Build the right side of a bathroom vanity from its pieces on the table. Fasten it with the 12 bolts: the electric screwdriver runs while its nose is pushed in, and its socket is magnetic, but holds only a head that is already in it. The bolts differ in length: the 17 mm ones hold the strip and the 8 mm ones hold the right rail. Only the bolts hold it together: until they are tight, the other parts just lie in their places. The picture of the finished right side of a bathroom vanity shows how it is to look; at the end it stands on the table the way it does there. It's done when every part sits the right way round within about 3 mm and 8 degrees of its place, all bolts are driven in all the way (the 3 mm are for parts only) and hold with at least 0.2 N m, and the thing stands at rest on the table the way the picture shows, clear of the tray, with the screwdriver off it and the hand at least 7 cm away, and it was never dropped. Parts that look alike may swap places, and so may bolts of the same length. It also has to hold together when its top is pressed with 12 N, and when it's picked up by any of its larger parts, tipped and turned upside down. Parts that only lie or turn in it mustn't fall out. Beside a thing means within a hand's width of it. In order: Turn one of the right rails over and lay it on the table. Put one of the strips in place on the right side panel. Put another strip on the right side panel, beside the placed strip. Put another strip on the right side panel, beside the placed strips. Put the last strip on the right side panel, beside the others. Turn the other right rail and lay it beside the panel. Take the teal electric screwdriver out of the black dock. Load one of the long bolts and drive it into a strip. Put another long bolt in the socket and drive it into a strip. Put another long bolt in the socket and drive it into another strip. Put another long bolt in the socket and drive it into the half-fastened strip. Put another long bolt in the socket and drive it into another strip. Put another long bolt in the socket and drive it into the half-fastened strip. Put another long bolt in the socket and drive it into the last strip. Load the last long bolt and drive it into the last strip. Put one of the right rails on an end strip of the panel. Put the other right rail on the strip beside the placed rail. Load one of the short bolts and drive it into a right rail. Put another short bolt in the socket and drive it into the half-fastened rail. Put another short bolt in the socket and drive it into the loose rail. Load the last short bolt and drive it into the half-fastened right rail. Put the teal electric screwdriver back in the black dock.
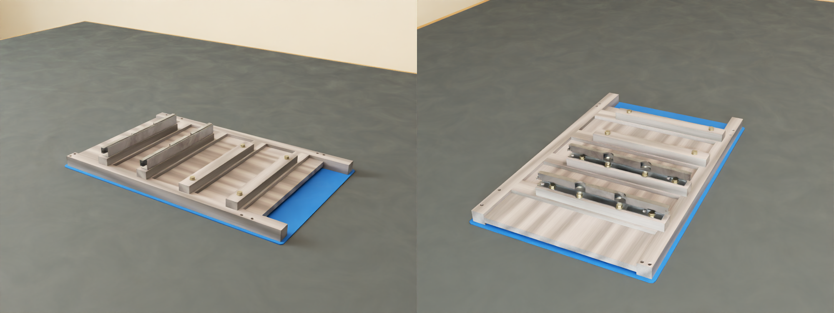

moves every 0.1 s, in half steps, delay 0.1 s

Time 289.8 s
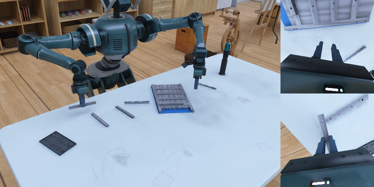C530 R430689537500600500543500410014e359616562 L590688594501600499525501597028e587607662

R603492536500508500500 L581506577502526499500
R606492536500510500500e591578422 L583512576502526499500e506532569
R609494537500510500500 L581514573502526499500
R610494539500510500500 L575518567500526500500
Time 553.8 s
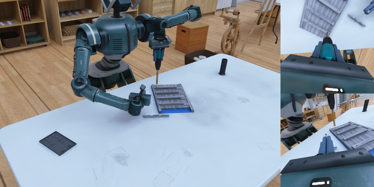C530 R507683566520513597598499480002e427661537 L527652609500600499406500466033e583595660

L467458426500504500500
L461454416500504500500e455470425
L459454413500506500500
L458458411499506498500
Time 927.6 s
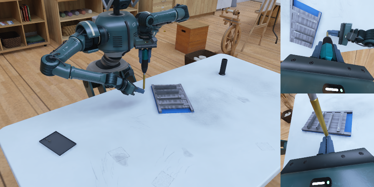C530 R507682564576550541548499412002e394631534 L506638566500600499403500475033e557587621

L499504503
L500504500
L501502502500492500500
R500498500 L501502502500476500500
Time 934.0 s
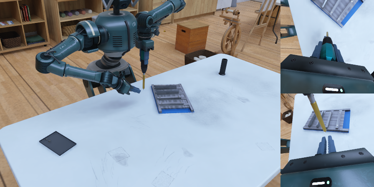C530 R499679559575553540543506410008e385628538 L506638565501600500548499412033e552574627

R454498462518520526500 L546518568e551492558
R451502462518520526500 L554522582
R451504462518522526500 L556522585
R452504463518524526500 L556522585e556502578
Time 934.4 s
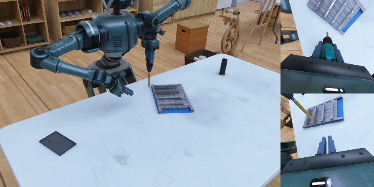C530 R490679552570561537529523407008e380625541 L515642578501600499548499412033e561573637

R452502463517524525500 L554522586
R451500464517524525500 L554522586
R452500463517524525500 L555524584
R452502463516524526500 L547520574e535520582
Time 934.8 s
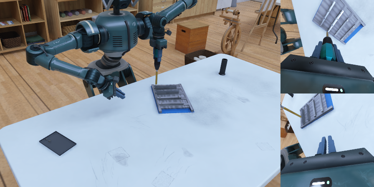C530 R479679545564569534507539408008e374623545 L527647596500600499548499412033e573575654

R449504463514526524500 L537518564
R449504463514526524500 L521516543
R451504462513528525500 L512516523
R452506463512528523500 L505514509
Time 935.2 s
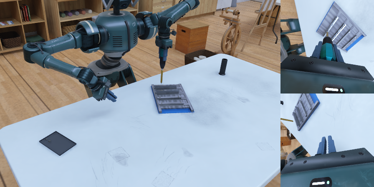C530 R469680537557576530482548414008e370622549 L535652609501600499548499412033e579580669

R449506463512528523500 L502514503
R448504464512528523500 L500510500
R449504463511530522500
R452504463511530522500 L499500498
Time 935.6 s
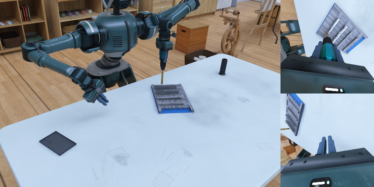C530 R458681529550583526456550425008e367621551 L535655611501600500548499412033e580581669

R452506463509530523500
R451508462508530521500
R451510462508532521500
R451510462508532521500
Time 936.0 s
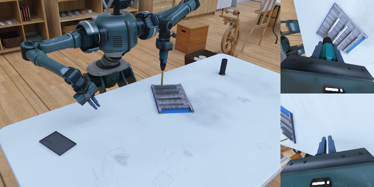C530 R447682520541589521431545444008e365621553 L535655610501600500548499412033e580581669

R453510461505532520500
R453510461505532520500
R451510462505534520500
R449510463502534520500
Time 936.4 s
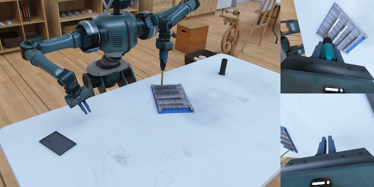C530 R438684512533593517415537462008e365621553 L535655610501600500548499412033e580581669

R448510464501534518500
R447510462501534518500
R447512462501534518500
R449512463500534516500
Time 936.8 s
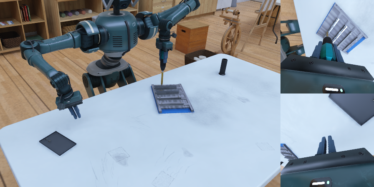C530 R427686504524596512404525487008e365621553 L535655610501600500548499412033e580581669

R451514464500534516500
R452514463499536517500
R451514462498536515500
R451516462498534515500
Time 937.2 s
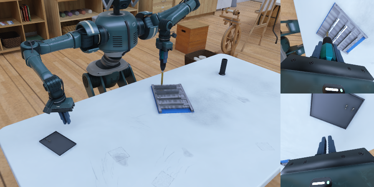C530 R416689496514599508402513512008e366621553 L535655610501600500548499412033e580581669

R449520463495534515500
R453528465495534515500
R457536468496532512500
R467538473496524509500
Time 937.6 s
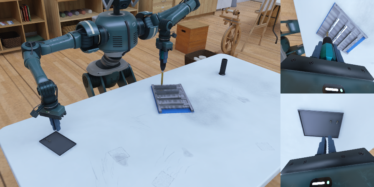C530 R406693488505600502407504537008e367622551 L535655610501600500548499412033e580581669

R475534482497516507500
R487524489498508504500e508496493
R493514497
hold
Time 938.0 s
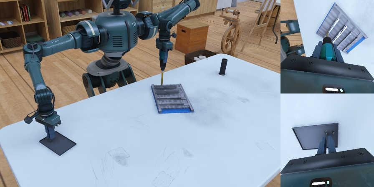C530 R400700484500600500413500549008e370622549 L535655610501600500548499412033e580581669

hold
hold
hold
hold
hold
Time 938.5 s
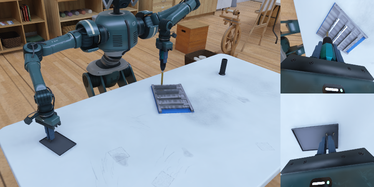C530 R400701484500600500413500549008e370622549 L535655610501600500548499412033e580581668

hold
hold
hold
hold
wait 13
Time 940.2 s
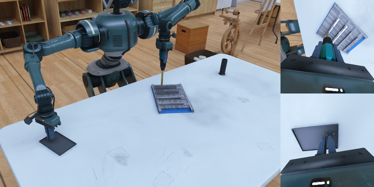C530 R400701484500600500413500549008e370622549 L535655610501600500548499412033e580581669

hold
hold
hold
hold
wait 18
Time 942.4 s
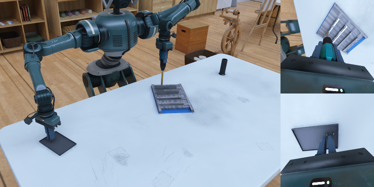C530 R400701484500600500413500549008e370622549 L535655610501600500548499412033e580581669

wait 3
R500502500500508500500 L500500500
R501504502500518500500 L501504497
R501508502500516500500 L500506496
R502512499500508500500 L500504496
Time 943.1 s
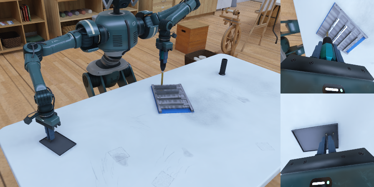C530 R400701484500600500416500554008e370622549 L535656610501600500548499412033e580581668

R500514500 L501502497
R500510500 L501500497
R498506501 L499498498
R500506500
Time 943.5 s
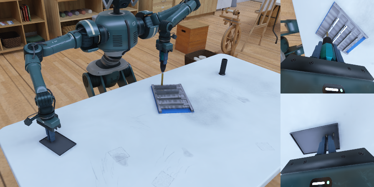C530 R400704484500600500418500557008e371623548 L535657609501600500548499412033e580581667

L500500500
L500502500
L499504498
hold
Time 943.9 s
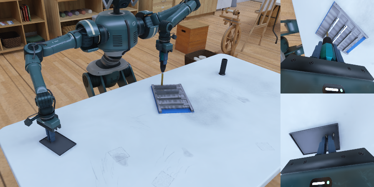C530 R400704484500600500418500557008e371623548 L535657609501600500548499412033e580581667

hold
R499504498500500500492 L500496500498500501500
hold
hold
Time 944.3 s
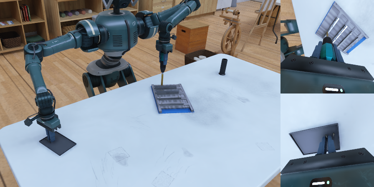C530 R400704484500600500418500557003e371623548 L535658609501600500548499412033e580581667

R500504500
hold
hold
hold
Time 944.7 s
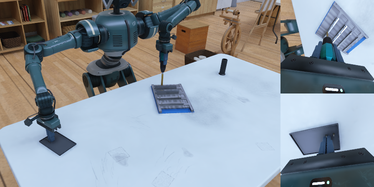C530 R400704484500600500418500557001e371623548 L535658609501600499548499412033e580581667

hold
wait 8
L499500498
L499502498
L498502501
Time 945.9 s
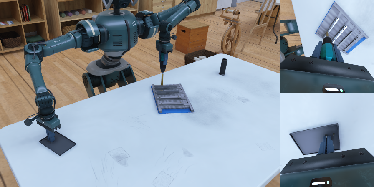C530 R400704484500600500418500557002e371623548 L535658609501600499548499412033e580582667

L497502499
L496500498
hold
L502500499
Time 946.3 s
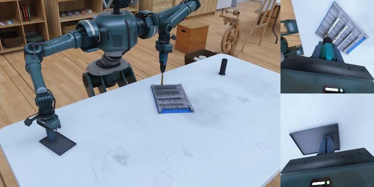C530 R400704484500600500418500557002e371623548 L535658609501600500548499412033e580581666

L504500500
L502500496
hold
L496500500
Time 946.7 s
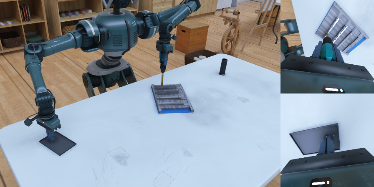C530 R400704484500600500418500557002e371623548 L536658609500600500548500412033e581582667

L495500503
L496500500
L499500498
hold
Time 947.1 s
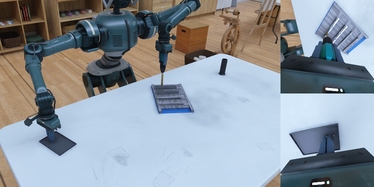C530 R400704484500600500418500557002e371623548 L535658609502600499548499412033e580581666

L499500498
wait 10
R500502500
R500494500 L499502498
R500480500 L499506498
